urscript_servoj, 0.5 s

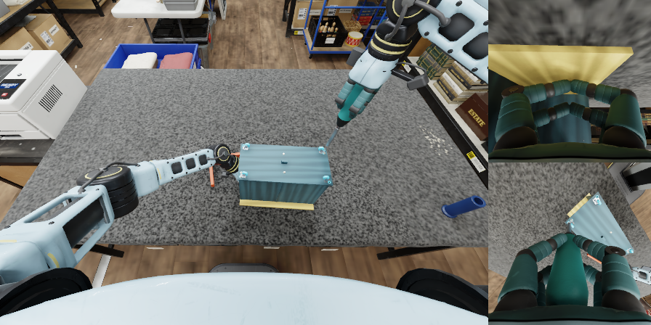R joints 91 54 -76 98 -87 104 89, 487 -256 1125, 0 1 -100, -70 71 1, 7, tips 22 -11 128, 19 12 129, -19 6 127, -19 -8 128. L joints 50 14 -87 58 -77 41 18, 464 -61 776, -4 -66 -75, 100 -6 0, 0, tips 19 7 108, 19 -5 107, -19 -6 108, -19 6 108. Torso joints 773. Base. Head 0 58. Camera 123 -1 1458, 53 0 -85, 0 -100 0
servoj([1.5872, 0.9493, -1.3300, 1.7121, -1.5169, 1.8077, 1.5617]) # right
rq_move(239) # right
set_thumb([0.022, -0.011, 0.128]) # right
set_index([0.019, 0.012, 0.129]) # right
set_middle([-0.019, 0.006, 0.127]) # right
set_ring([-0.019, -0.008, 0.128]) # right
servoj([0.8689, 0.2465, -1.5165, 1.0076, -1.3367, 0.7108, 0.3115]) # left
rq_move(255) # left
set_thumb([0.019, 0.007, 0.108]) # left
set_index([0.019, -0.005, 0.107]) # left
set_middle([-0.019, -0.006, 0.108]) # left
set_ring([-0.019, 0.006, 0.108]) # left
set_torso([0.773])
set_base([0.000, 0.000, 0.0000])
set_head([0.0011, 1.0132])

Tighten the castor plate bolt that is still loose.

servoj([1.5559, 0.9513, -1.3439, 1.7149, -1.5433, 1.7706, 1.5571]) # right
rq_move(255) # right
set_thumb([0.019, 0.010, 0.117]) # right
set_index([0.019, -0.021, 0.107]) # right
set_middle([-0.019, -0.021, 0.107]) # right
set_ring([-0.019, 0.021, 0.108]) # right
servoj([0.8683, 0.2485, -1.5178, 1.0113, -1.3385, 0.7086, 0.3140]) # left
set_thumb([0.019, 0.004, 0.106]) # left
set_index([0.019, -0.001, 0.105]) # left
set_middle([-0.019, -0.002, 0.105]) # left
set_ring([-0.019, 0.002, 0.105]) # left
set_base([0.000, 0.000, 0.0002])
